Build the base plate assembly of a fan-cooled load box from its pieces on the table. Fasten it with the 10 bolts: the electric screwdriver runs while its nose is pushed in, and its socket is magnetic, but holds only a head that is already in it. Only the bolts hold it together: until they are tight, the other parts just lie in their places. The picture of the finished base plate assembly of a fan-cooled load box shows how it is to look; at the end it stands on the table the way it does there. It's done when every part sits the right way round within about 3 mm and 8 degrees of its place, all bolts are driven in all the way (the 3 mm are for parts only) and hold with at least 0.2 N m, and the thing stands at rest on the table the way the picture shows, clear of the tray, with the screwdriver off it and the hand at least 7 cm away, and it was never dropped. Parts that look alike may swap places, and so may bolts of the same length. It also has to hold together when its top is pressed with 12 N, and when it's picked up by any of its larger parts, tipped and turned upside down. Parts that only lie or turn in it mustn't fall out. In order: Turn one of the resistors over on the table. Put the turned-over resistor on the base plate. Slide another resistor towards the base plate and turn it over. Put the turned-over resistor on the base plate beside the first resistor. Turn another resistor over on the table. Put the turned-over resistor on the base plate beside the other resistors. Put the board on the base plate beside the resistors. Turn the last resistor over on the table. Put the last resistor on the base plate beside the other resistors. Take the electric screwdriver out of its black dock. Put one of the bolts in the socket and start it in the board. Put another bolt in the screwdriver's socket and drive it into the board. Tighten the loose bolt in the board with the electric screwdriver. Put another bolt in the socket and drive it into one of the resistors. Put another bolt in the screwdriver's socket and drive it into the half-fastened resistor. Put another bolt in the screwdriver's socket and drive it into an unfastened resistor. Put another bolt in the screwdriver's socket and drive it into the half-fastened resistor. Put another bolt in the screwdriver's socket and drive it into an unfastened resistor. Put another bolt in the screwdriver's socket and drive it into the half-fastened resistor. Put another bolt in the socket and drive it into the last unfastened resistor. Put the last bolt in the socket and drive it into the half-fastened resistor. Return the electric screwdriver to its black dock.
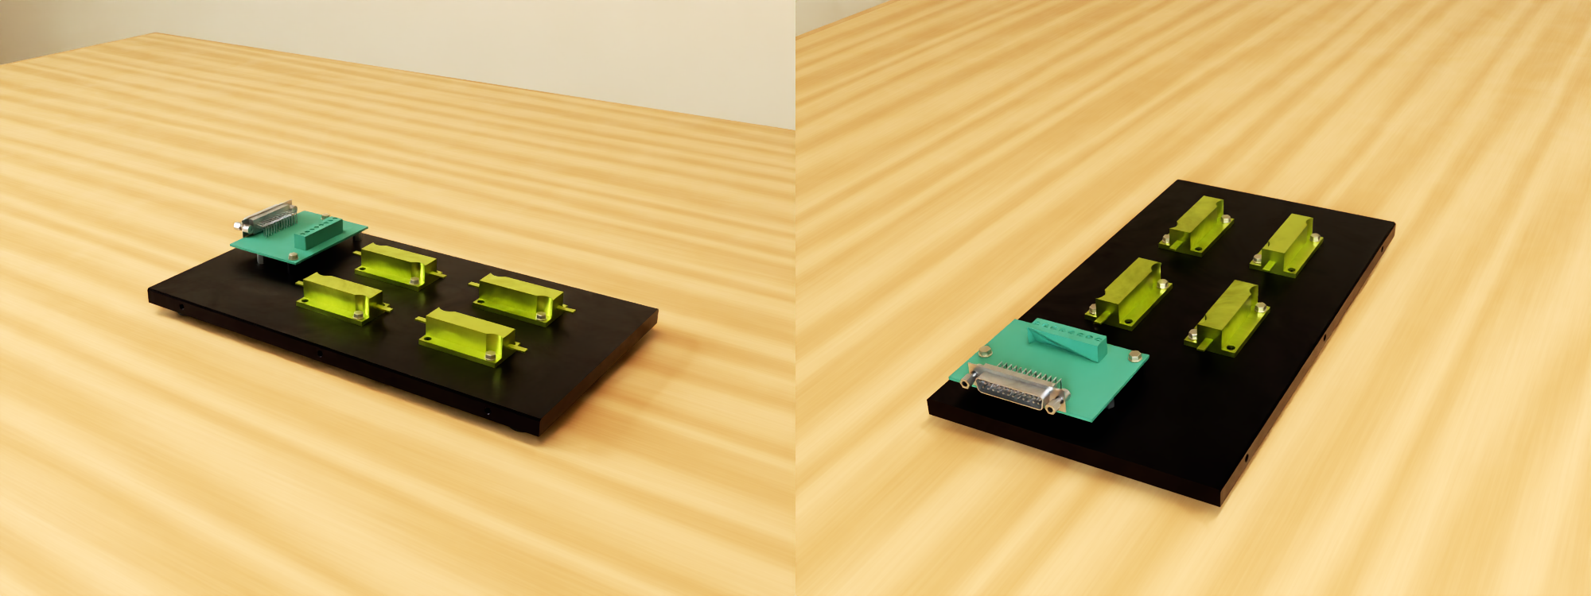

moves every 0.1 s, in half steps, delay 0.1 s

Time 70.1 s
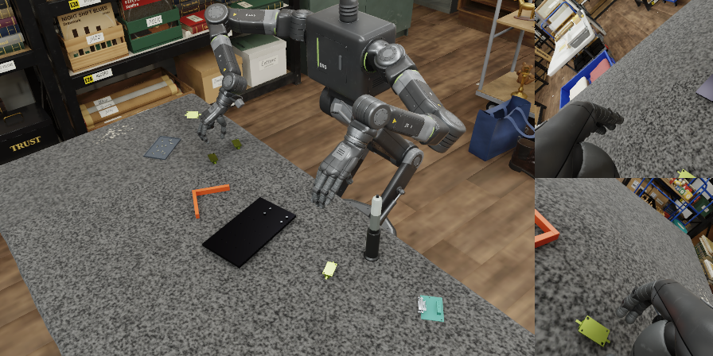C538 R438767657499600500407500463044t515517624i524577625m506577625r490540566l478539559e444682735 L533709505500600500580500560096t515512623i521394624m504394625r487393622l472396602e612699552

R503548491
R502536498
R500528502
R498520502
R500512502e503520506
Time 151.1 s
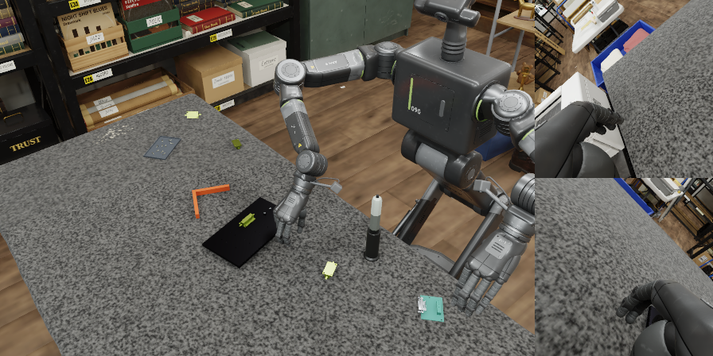C538 R508766523498600498437498423046t515516624i524578625m507577625r490540566l479539560e509685614 L597709423500600500580500560096t515512623i521394624m504394625r487393622l472396602e677698469

R520494486500460500500
R520496488500458498500e503482491
R518496487500458498500
R518494487500460500500
R518496487500460500500
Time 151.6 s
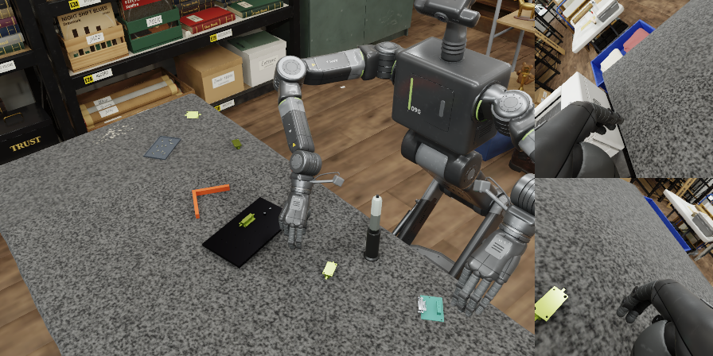C538 R512765519499600498468498405047t515515624i524578625m507578625r490540566l479539560e509681612 L597709423500600500580500560096t515512623i521394624m504394625r487393622l472396602e677698469

R518496487500460500500
R518496485500460500500i500501500m500501500
R518496487500458500500
R518498489500458500500
R518498489500460500500
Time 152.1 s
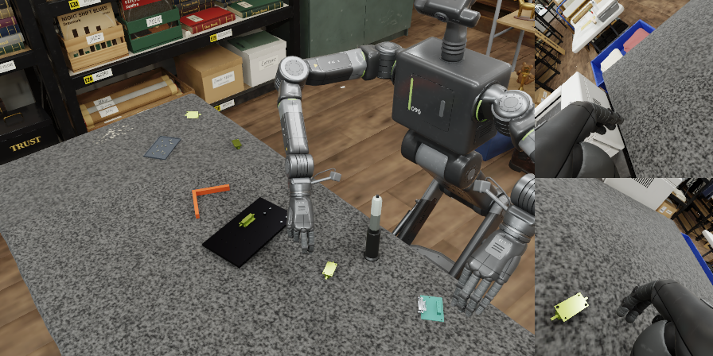C538 R517765515500600499503499400048t515515624i524578625m507579625r490540566l479539560e511682609 L597709422500600500580500560096t515512623i521394624m504394625r487393622l472396602e677698469

R520498488500460500500t500499500
R520496486500458500500
R518496489500458500500
R518496489500458500500
R516496489500462500500
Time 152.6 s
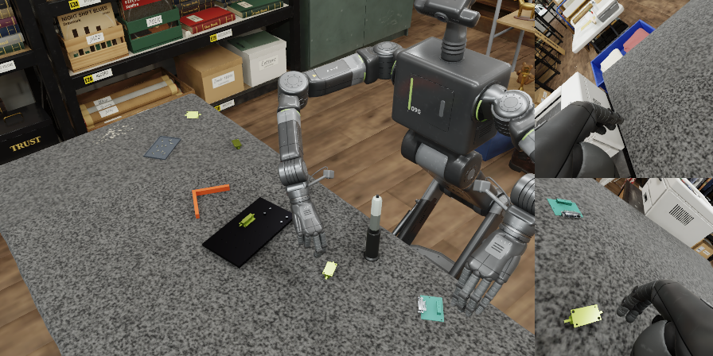C538 R522765511500600499538499407049t515515624i524579625m507579625r490540566l479539560e512693607 L597709423500600500580500560096t515512623i521394624m504394625r487393622l472396602e677698469

R511496494498476500500
hold
hold
hold
R500498502
